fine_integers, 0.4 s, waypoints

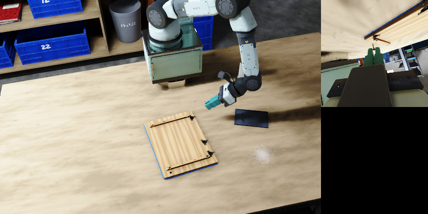R 330 93 88, -19 -74 -64, 93 -34 13, 6. Camera 1352 -247 1173, -70 9 -71, 18 98 -6
32950,9262,8826,20283,13259,-8281,614

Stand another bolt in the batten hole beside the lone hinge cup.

31454,2550,7312,16844,12776,-11775,2
